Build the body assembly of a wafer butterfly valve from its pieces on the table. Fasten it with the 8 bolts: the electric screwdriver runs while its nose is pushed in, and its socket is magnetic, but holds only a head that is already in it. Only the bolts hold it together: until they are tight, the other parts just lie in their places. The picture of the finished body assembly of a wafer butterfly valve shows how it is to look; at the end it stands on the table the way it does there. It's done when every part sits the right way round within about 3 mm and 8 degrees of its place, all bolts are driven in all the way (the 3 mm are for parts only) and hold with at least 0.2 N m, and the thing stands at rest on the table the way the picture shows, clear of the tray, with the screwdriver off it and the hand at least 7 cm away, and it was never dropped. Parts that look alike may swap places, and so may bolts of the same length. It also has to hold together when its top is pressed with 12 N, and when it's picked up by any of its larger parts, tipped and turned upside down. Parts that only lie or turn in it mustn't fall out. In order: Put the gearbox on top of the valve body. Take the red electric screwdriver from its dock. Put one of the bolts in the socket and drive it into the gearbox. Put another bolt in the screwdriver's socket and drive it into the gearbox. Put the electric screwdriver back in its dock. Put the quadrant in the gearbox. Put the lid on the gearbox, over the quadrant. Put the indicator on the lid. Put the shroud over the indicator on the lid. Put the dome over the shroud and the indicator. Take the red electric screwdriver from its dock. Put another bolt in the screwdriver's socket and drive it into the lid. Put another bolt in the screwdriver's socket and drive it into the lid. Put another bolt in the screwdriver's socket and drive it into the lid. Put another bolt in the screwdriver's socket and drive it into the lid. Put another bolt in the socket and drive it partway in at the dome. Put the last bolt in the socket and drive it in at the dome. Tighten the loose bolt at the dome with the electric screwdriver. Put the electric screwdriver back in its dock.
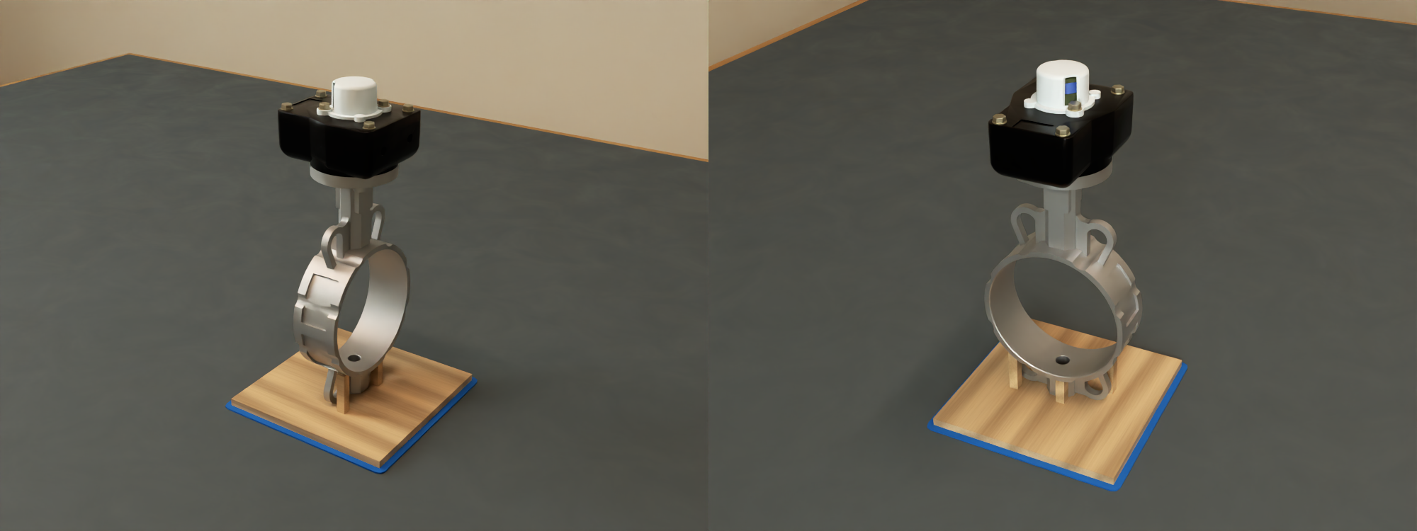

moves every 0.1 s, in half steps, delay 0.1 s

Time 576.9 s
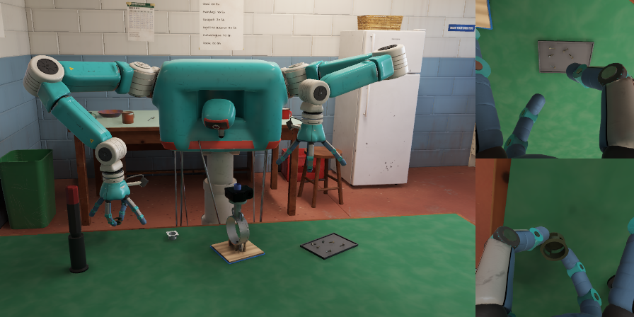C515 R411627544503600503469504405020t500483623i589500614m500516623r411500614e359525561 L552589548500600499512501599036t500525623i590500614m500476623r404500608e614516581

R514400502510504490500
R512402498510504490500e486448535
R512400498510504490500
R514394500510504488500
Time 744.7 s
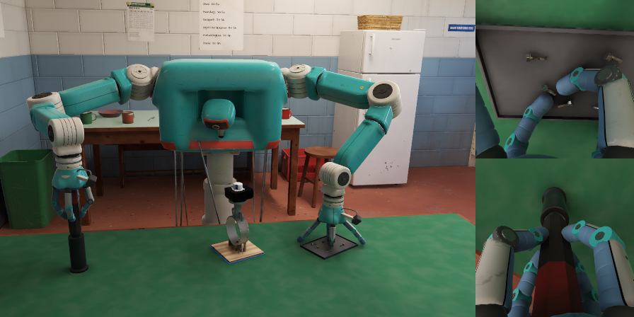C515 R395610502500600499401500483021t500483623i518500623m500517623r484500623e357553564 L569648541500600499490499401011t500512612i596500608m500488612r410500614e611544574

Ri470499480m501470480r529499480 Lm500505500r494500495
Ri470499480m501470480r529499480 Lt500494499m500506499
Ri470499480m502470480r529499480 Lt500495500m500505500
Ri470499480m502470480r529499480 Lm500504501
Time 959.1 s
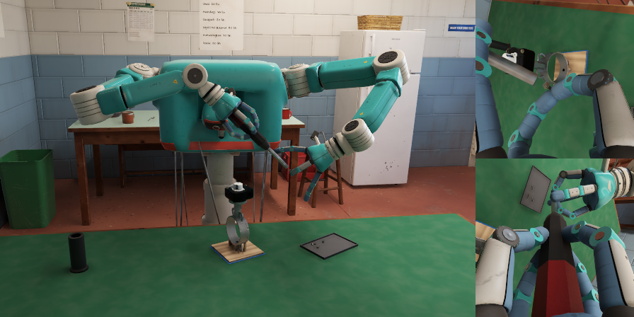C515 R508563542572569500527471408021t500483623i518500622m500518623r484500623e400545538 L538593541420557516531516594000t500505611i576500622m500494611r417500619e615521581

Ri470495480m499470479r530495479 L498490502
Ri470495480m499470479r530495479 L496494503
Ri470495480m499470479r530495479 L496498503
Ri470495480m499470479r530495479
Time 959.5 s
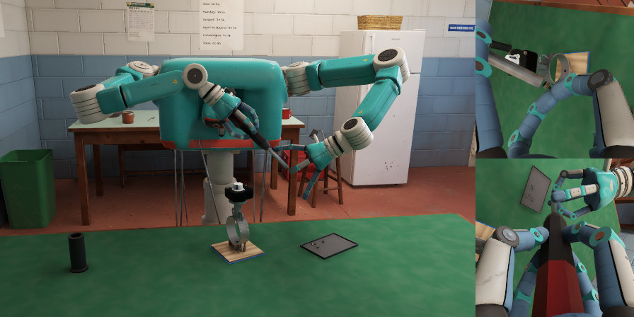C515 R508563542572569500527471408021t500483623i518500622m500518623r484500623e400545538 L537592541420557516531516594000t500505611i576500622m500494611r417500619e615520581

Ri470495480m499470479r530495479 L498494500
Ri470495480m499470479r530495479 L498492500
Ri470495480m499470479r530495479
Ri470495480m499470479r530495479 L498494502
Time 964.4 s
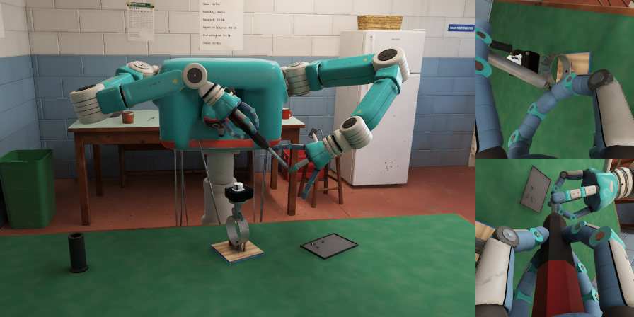C515 R508563542572569500527471408021t500483623i518500622m500518623r484500623e400545538 L536592541420557516531516594000t500505611i576500622m500494611r417500619e615520580

Ri470495480m499470479r530495479
Ri470495480m499470479r530495479
Ri470495480m499470479r530495479
Ri470495480m499470480r530495480
Ri470495480m499470480r530495480 Lm500514488
Ri470495480m499470479r530495479
Ri470495480m499470479r530495479
Ri470495480m499470479r530495479
Ri470495480m499470479r530495479
Ri470495480m498470479r530495479
Ri470495480m498470480r530495480
Ri470495480m498470480r530495480
Ri470495480m498470479r530495479
Ri470495480m498470479r530495479
Ri470495480m498470479r530495479
Ri470495480m498470479r530495479
Ri470495480m498470479r530495479
Ri470495480m498470480r530495480
Ri470495480m498470480r530495480
Ri470495480m498470479r530495479
Ri470495480m498470479r530495479
Ri470495480m498470479r530495479
Ri470495480m498470479r530495479
Ri470495480m498470479r530495479
Ri470495480m498470479r530495479
Ri470495480m498470480r530495480
Ri470495480m498470480r530495480
Ri470495480m498470479r530495479
Ri470495480m498470479r530495479
Ri470495480m498470479r530495479
Ri470495480m498470479r530495479
Ri470495480m498470479r530495479
Ri470495480m498470479r530495479
Ri470495480m498470479r530495479
Ri470495480m498470480r530495480
Ri470495480m498470480r530495480
Ri470495480m498470479r530495479
Ri470495480m498470479r530495479
Ri470495480m498470479r530495479
Ri470495480m498470479r530495479
Ri470495480m498470479r530495479
Ri470495480m498470479r530495479
Ri470495480m498470479r530495479
Ri470495480m498470480r530495480
Ri470495480m498470480r530495480
Ri470495480m498470479r530495479
Ri470495480m498470479r530496479
Ri470495480m498470479r530496479
Ri470495480m498470479r530495479
Ri470495480m498470479r530495479
Ri470495480m498470479r530495479
Ri470495480m498470479r530496479
Ri470495480m498470479r530496479
Ri470495480m498470479r530496479
Ri470495480m498470480r530496480
Ri470495480m498470480r530496480
Ri470495480m498470479r530496479 Lm500514487
Ri470495480m498470479r530496479 L498496502501498496500
Ri470495480m498470479r530496479 L498496502504496489500
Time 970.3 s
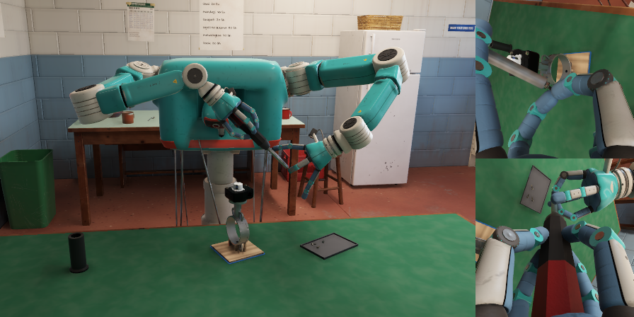C515 R508563542572569500527471408021t500483623i518500622m500518623r484500623e400545538 L537592541420557516531516594000t500505611i576500622m500495611r417500619e615520580

Ri470495480m498470480r530496480 L498496502503496483500
Ri470496480m498470480r530496480 L498494502503496483500
Ri470496480m498470480r530496480 L500494502503496483500
Ri470496480m498470479r530496479 L500494502503496483500
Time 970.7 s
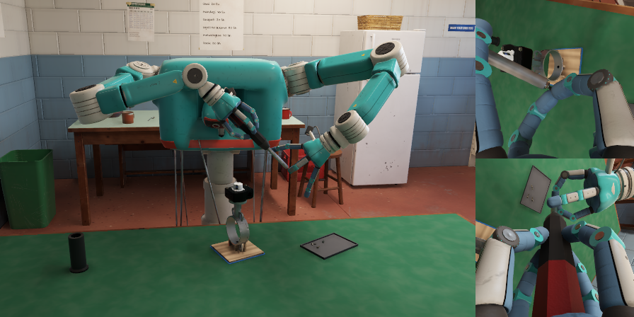C515 R508563542572569500527471408021t500483623i518500623m500518623r484500623e400545538 L537592541426566516529510595000t500505611i576500622m500495611r417500619e613515579

Ri470496480m498470479r530496479 L498494502502498487500
Ri470496480m498470480r530496480 L498494502501498496500
Ri470496480m498470480r530496480
Ri470496480m498470480r530496480 L500494500
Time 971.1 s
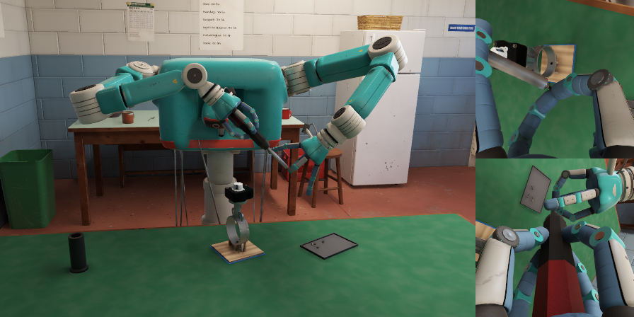C515 R508563542572569500527471408021t500483623i518500623m500518623r484500623e400545538 L537592541430570515528507596000t500505611i576500622m500495611r417500619e611511578

Ri470496480m498470480r530496480
Ri470496480m498470479r530496479 L496494503
Ri470496480m498470479r530496479
R500496502i470496480m498470480r530496480 L500496502
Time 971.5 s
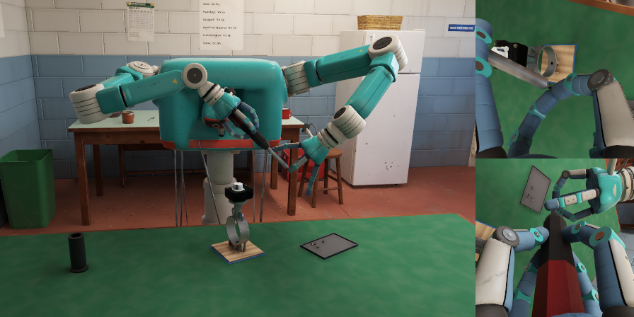C515 R508563542572569500527471408021t500483623i518500622m500518623r484500623e400544538 L537592541430570515528507596000t500505611i576500622m500495611r417500619e611511578

Ri470496480m498470480r530495480
Ri470496480m498470480r530496480
Ri470496480m498470480r530496480
Ri470496480m498470480r530496480
Ri470496480m498470479r530496479
Ri470496480m498470479r530496479
Ri470496480m498470480r530496480
Ri470496480m498470480r530496480
Ri470496480m498470480r530496480
Ri470496480m498470479r530496479
Ri470496480m498470479r530496479
Ri470496480m498470480r530496480
Ri470496480m498470480r530496480
Ri470496480m498470480r530496480
Ri470496480m498470480r530496480
Ri470496480m498470479r530496479
Ri470496480m498470479r530496479
Ri470496480m498470480r530496480
Ri470496480m498470480r530496480
Ri470496480m498470480r530496480
Ri470496480m498470480r530496480
Ri470496480m498470480r530496480
Ri470496480m498470479r530496479
Ri470496480m498470479r530496479
Ri470496480m498470480r530496480
Ri470496480m498470480r530496480
Ri470496480m498470480r530496480
Ri470496480m498470480r530496480
Ri470496480m498470480r530496480
Ri470496480m498470480r530496480
Ri470496480m498470480r530496480
Ri470496480m498470479r530496479
Ri470496480m498470479r530496479
Ri470496480m498470480r530496480
Ri470496480m498470480r530496480
Ri470496480m498470480r530496480
R498496502496496499500i470496480m498470480r530496480
R498494502486486500500i470496480m498470480r530496480
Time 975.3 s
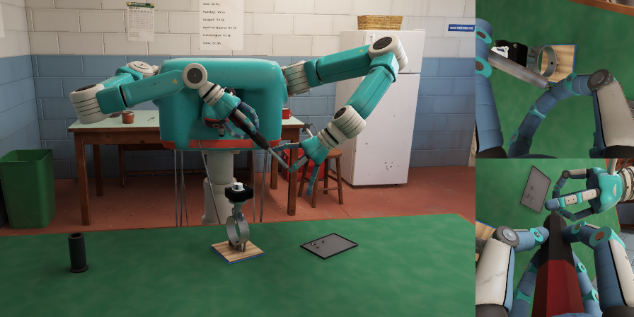C515 R508563542572569500527471408021t500483623i518500622m500518623r484500623e400545538 L537592541430570515528507596000t500505611i576500622m500495611r417500619e611511578

R500494502486486500500i470496480m498470479r530496479
R500496502500500500500t500522487i470496480m498470479r530496479
R498496502512512500500t500521487i470496480m498470480r530496480
R498496502516516499500i470496480m498470480r530496480
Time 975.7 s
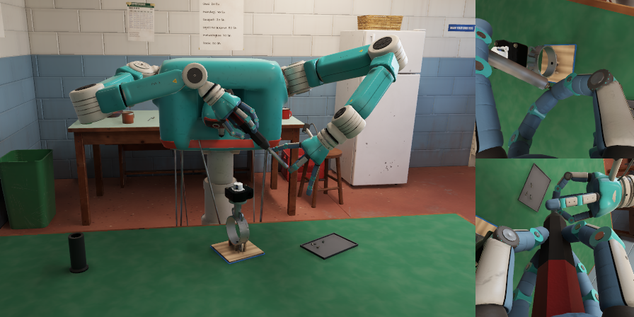C515 R508563542572569500532466412021t500483623i518500622m500518623r484500623e400544538 L537592541430570515528507596000t500505611i576500622m500495611r417500619e611511578

R501494504516518499500i470496480m498470480r530496480
R501494504516518499500i470496480m498470479r530496479
Ri470496480m498470480r530496480
R498496502496494499500i470496480m498470480r530496480
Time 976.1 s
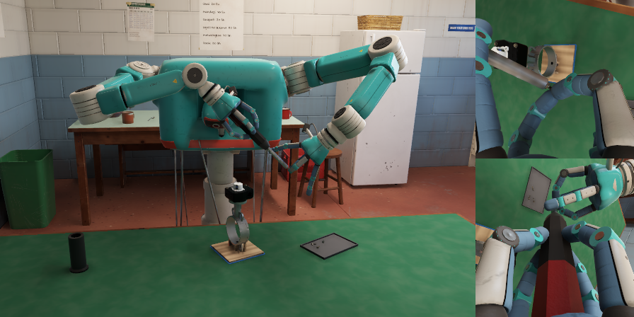C515 R508563542572569499521477405021t500483623i518500622m500518623r484500623e400545538 L537592541430570515528507596000t500505611i576500622m500495611r417500619e611511578

R498496502492490499500i470496480m498470480r530496480
R500496502502502500500i470496480m498470480r530496480
R501494504512512500500i470496480m498470480r530496480
R501494504516516499500i470496480m498470480r530496480
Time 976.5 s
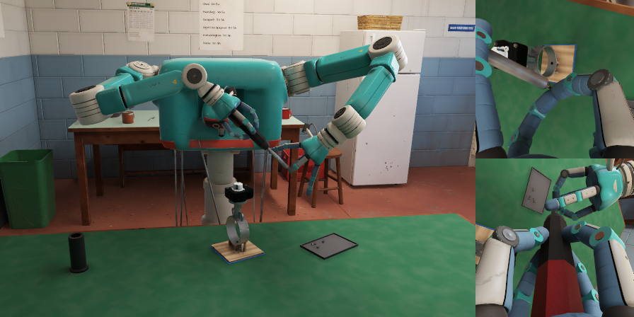C515 R508563542572569499522476405021t500483623i518500622m500518623r484500623e400545538 L537592541430570515528507596000t500505611i576500622m500495611r417500619e611511578

R501494504516516499500i470496480m498470480r530496480 L498494502
R500494502516516499500i470496480m498470480r530496480
R500494502516516499500i470496480m498470480r530496480 L500496502
R500494502516516499500i470496480m498470480r530496480
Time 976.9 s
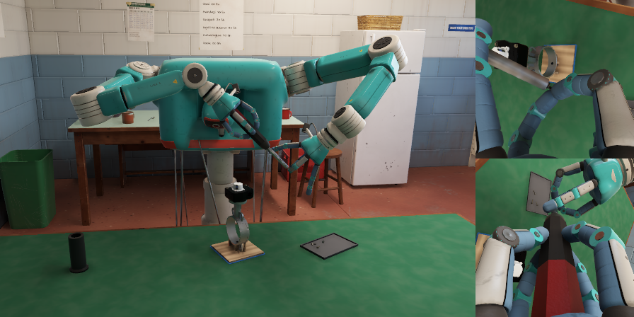C515 R508563542572569499510488401021t500483623i518500623m500518623r484500623e400546538 L537591541430570515528507596000t500505611i576500622m500495611r417500619e611511578

R500496502510512500500i470496480m498470480r530496480
R498496502500502500500i470496480m498470480r530496480
R498496502496494499500i470496480m498470480r530496480
Ri470496480m498470480r530496480
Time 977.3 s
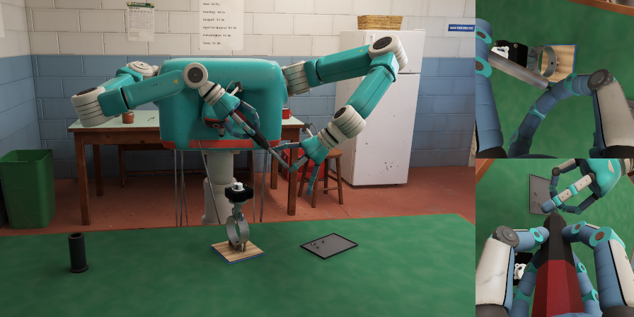C515 R508563542572569498503495400021t500483623i518500623m500518623r484500623e401547538 L537591541430570515528507596000t500505611i576500622m500495611r417500619e611511578

Ri470496480m498470480r530496480
Ri470496480m498470480r530496480
Ri470496480m498470480r530496480
Ri470496480m498470480r530496480
Ri470496480m498470480r530496480
Ri470496480m498470480r530496480
Ri470496480m498470480r530496480
Ri470496480m498470480r530496480
Ri470496480m498470480r530496480
Ri470496480m498470480r530496480
Ri470496480m498470480r530496480
Ri470496480m498470480r530496480
Ri470496480m498470480r530496480
Ri470496480m498470480r530496480
Ri470496480m498470480r530496480
Ri470496480m498470480r530496480
Ri470496480m498470480r530496480
Ri470496480m498470480r530496480
Ri470496480m498470480r530496480
Ri470496480m498470480r530496480
Ri470496480m498470480r530496480
Ri470496480m498470480r530496480
Ri470496480m498470480r530496480
Ri470496480m498470480r530496480
Ri470496480m498470480r530496480
Ri470496480m498470480r530496480
Ri470496480m498470480r530496480
Ri470496480m498470480r530496480
Ri470496480m498470480r530496480
Ri470496480m498470480r530496480
Ri470496480m498470480r530496480
Ri470496480m498470480r530496480
Ri470496480m498470480r530496480
Ri470496480m498470480r530496480
Ri470496480m498470480r530496480
Ri470496480m498470480r530496480
Ri470496480m498470480r530496480
Ri470496480m498470480r530496480
Ri470496480m498470480r530496480 L498496502
Ri470496480m498470480r530496480
Ri470496480m498470480r530496480 L498494502
Ri470496480m498470480r530496480
Rt500521488i470496480m498470480r530496480 L500496502
Ri470496480m498470480r530496480
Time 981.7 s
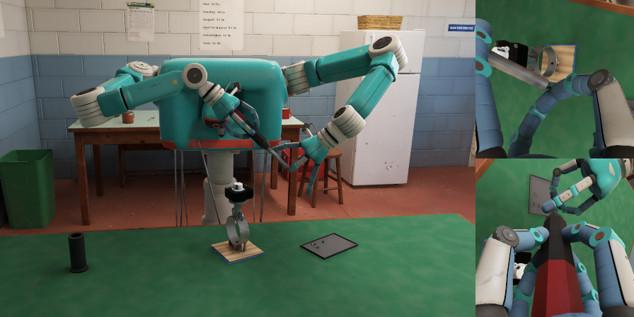C515 R508563542573569499505494400021t500483623i518500623m500518623r484500623e400547539 L537591541430570515528507596000t500505611i576500622m500495611r417500619e611511578

Ri470496480m498470480r530496480
Ri470496480m498470480r530496480
Ri470496480m498470480r530496480
Ri470496480m498470480r530496480
Ri470496480m498470480r530496480
Ri470496480m498470480r530496480
Ri470496480m498470480r530496480
Ri470496480m498470480r530496480
Ri470496480m498470480r530496480
Ri470496480m498470480r530496480
Ri470496480m498470480r530496480
Ri470496480m498470480r530496480
Ri470496480m498470480r530496480
Ri470496480m498470480r530496480
Ri470496480m498470480r530496480
Ri470496480m498470480r530496480
Ri470496480m498470480r530496480
Ri470496480m498470480r530496480
Ri470496480m498470480r530496480
Ri470496480m498470480r530496480
Ri470496480m498470480r530496480
Ri470496480m498470480r530496480
Ri470496480m498470480r530496480
Ri470496480m498470480r530496480
Ri470496480m498470480r530496480
Ri470496480m498470480r530496480
Ri470496480m498470480r530496480
Ri470496480m498470480r530496480
Ri470496480m498470480r530496480
Ri470496480m498470480r530496480
Ri470496480m498470480r530496480
Ri470496480m498470480r530496480
Ri470496480m498470480r530496480
Ri470496480m498470480r530496480 L498496502
R498496502502502500500i470496480m498470480r530496480 L496496503
R498496502508508499500i470496480m498470480r530496480
R500496502514516500500i470496480m498470479r530496480
R501496504518518499500i470496480m498470479r530496480
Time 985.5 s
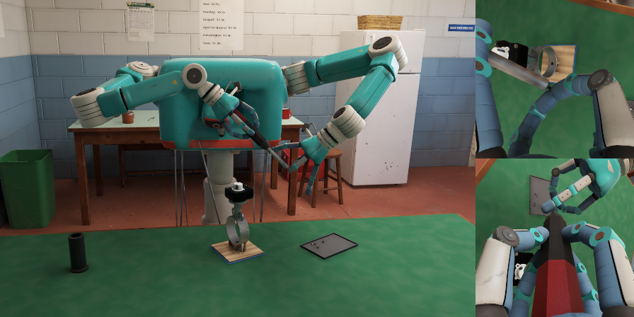C515 R508563542573569499501498400021t500483623i518500622m500518623r484500623e400547539 L536591541430570515528507596000t500505611i576500622m500495611r417500619e611511578

R501496504520518498500i470496480m498470480r530496480
R500496502520518498500i470496480m498470479r530496480
R500496502516516499500i470496480m498470479r530496480
R500496502504506501500i470496480m498470479r530496480
